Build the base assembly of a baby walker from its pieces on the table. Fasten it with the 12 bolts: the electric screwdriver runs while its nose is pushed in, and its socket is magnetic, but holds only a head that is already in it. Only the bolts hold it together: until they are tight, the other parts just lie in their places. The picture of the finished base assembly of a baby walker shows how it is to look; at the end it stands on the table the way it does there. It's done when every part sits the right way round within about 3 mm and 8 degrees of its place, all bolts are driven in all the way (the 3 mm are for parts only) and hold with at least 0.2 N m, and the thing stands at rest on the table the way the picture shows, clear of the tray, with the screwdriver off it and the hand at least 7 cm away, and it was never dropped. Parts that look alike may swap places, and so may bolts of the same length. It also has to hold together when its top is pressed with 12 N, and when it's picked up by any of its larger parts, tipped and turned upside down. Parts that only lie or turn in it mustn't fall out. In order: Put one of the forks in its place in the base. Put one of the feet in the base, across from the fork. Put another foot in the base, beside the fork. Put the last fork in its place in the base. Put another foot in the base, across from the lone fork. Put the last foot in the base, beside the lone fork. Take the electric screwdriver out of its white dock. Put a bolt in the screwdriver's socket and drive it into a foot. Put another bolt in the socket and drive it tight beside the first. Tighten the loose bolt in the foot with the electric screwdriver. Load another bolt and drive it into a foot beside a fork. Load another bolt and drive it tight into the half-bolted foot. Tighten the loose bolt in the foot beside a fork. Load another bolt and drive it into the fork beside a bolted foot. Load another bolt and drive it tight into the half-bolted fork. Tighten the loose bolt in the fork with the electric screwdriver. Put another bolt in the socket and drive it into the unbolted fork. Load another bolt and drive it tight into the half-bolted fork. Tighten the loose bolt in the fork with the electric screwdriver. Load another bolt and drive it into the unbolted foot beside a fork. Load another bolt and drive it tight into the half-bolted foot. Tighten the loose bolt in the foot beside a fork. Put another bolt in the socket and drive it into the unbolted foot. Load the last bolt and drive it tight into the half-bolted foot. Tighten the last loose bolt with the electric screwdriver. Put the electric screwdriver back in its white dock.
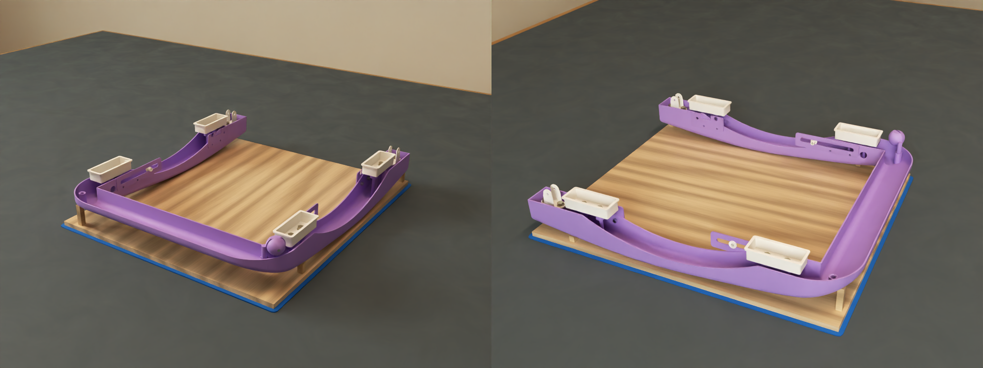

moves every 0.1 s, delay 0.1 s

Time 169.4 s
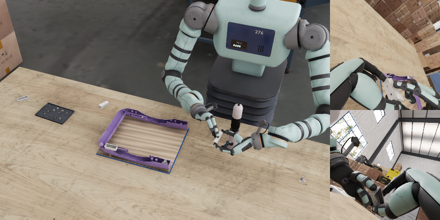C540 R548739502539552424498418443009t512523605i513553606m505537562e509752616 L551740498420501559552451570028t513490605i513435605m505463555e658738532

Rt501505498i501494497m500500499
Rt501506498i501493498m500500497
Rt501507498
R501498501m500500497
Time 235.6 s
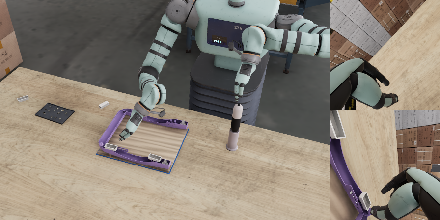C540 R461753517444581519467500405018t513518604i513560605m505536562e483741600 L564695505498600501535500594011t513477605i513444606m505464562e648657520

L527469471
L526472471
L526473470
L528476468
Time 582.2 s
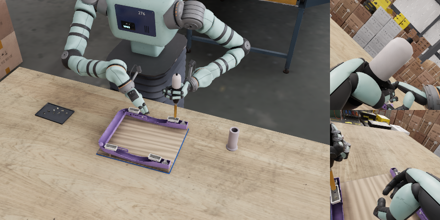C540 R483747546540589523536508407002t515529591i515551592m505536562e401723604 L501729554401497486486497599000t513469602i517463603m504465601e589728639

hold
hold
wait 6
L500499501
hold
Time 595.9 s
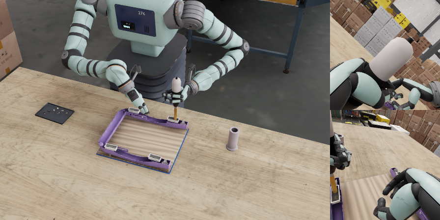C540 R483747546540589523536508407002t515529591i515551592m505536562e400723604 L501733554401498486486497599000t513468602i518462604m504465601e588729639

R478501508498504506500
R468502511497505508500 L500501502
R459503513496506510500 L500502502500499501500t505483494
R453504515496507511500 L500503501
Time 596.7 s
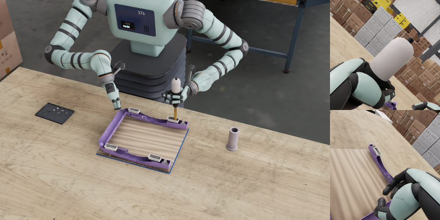C540 R452750555519598508518504402002t515529591i515551592m505536562e378723615 L501735554401498485486497599000t513469602i517463603m504465601e587729639

R457510515496505511500
R461509513497502510500
R468508511498496507500
R474506509499491504500
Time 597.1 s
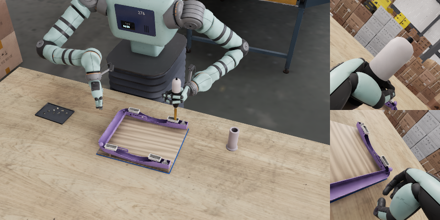C540 R432755561504600501511501401002t515529591i515551592m505536562e367723626 L501735554401498485486497599000t513469602i517463603m504465601e587729639

R481504507500487502500 L500501501
R486503505500484501500
R488502504501482500500 L501502501
R488501504501482500500
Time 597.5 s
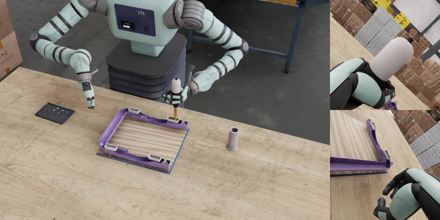C540 R423757564500600500529500404002t515529591i515551592m505536562e359719634 L501735554401498485486497599000t513469602i517463603m504465601e587729639

R488501504500482500500 L501501501500500502500
R487502504500482500500
R488502504501482500500
R488502503501482500500
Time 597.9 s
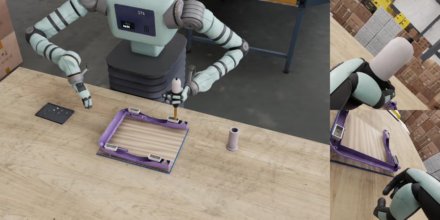C540 R417759566500600501555501416002t515529591i515551592m505536562e354713638 L501735554401498486486497599000t513469602i517463603m504465601e587729639

R488502503501482500500 L501501500
R488502504501482500500
R488501504500482500500
R488502504500482500500 L500501501
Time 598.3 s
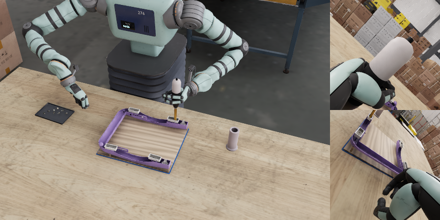C540 R412760568499600502575502434002t515529591i515551592m505536562e351709639 L501735554401498486486497599000t513469602i517463603m504465601e587729639

R488502505501482500500
R488501505501482500500 Lt504482493
R488501504500482500500
R489502504500482500500 L500502500
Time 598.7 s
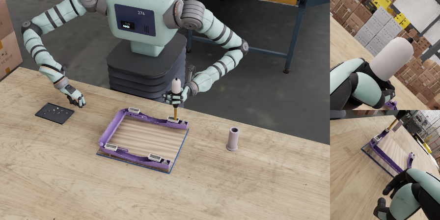C540 R406761569499600503591502458002t515529591i515551592m505536562e351708639 L501735554401497486486497599000t513469602i517463603m504465601e587729639

R489502504501481500500
R488502504501482500500
R489503503501482501500
R489503503500482501500 L501502500
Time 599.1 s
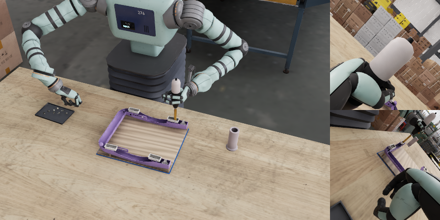C540 R401763571499600503599501484002t515529591i515551592m505536562e352708637 L501735554401498486486497599000t513469602i517463603m504465601e587730639

R489503504500482500500
R488504504501482500500
R488504504501482501500
R489504504501482501500
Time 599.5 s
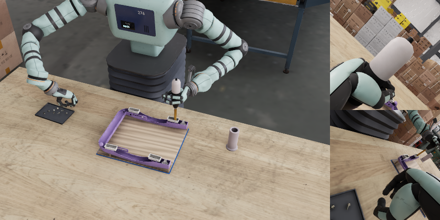C540 R396765573498600503599501512002t515529591i515551592m505536562e354708633 L501735554401498485485497599000t513469602i517463603m504465601e587730639

R489504504501482501500 L501500500
R488504504500482501500 L501499500500500501500
R488504504500482500500 L501498501
R489504504501482500500 L501498501
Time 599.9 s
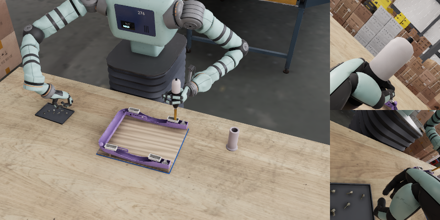C540 R390767574497600503592502539002t515529591i515551592m505536562e355708629 L501735554401498485485497599000t513469602i517463603m504465601e587729639

R489503504501482501500 L500498501500500501500
R489503505500483501500
R488504505500483500500
R487504504501482500500 L500499501
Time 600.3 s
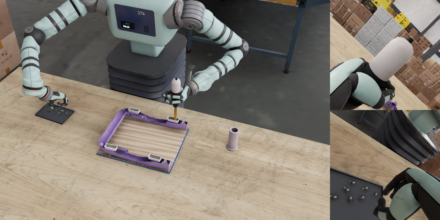C540 R385770576496600502578501563002t515529591i515551592m505536562e357708626 L501735554401498485485497599000t513469602i517463603m504465601e587729639

R488504504501482501500
R488504504500482501500 Lt505483494
R488504504500482500500
R488504505501482500500
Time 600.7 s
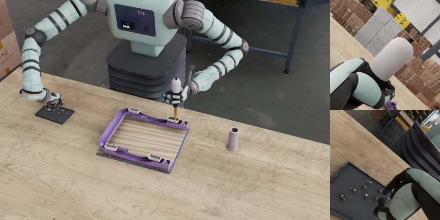C540 R379772577496600502558501582002t515529591i515551592m505536562e359708623 L501734554401498485485497599000t513469602i517463603m504465601e587729639

R489505506501483501500
R490505506500485501500
R491505505500488500500
R493504504500492500500
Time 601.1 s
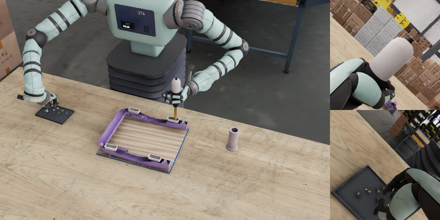C540 R374775579495600502535500594002t515529591i515551592m505536562e360709623 L501734554401498485486497599000t513469602i517464603m504465601e587729639

R496503503500496501500
hold
hold
R500499501
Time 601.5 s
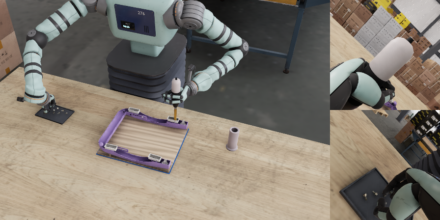C540 R372777580495600502527500596002t515529591i515551592m505536562e360710623 L501734554401498485486497599000t513469602i517464603m504465601e587729639

hold
hold
hold
hold
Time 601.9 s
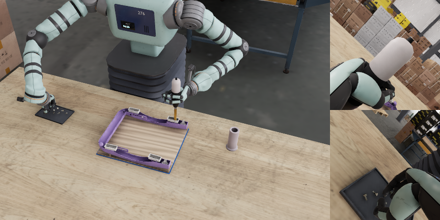C540 R372777580495600502527500596002t515529591i515551592m505536562e360710623 L501734554401498485486497599000t513469602i517464603m504465601e587729639

hold
hold
hold
hold
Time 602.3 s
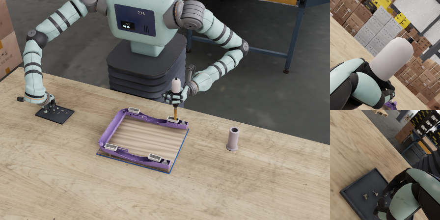C540 R372777580495600502527500596002t515529591i515551592m505536562e360710623 L501734554401498485486497599000t513469602i517464603m504465601e587729639

hold
hold
hold
hold
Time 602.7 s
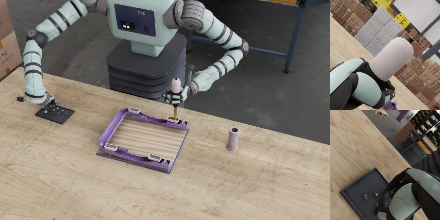C540 R372777580495600502527500596002t515529591i515551592m505536562e360710623 L501734554401498485486497599000t513469602i517464603m504465601e587729639

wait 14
Lt506482493
hold
hold
hold
R499499502500502500500 L500498501
R497500504500505500500 L500497501
R495501505499508500500 L500495501
R495502506499509500500 L500492502
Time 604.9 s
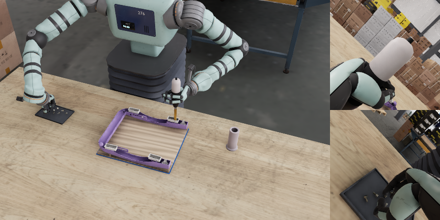C540 R371777581495600502531500595002t515529591i515551592m505536562e360710624 L501734554401498485485497599000t513469602i517463603m504465601e587729639

R495504507500508500500 L498490503
R497504505500506500500 L496492503
R499503502 L493495503
R500503501 L492498504
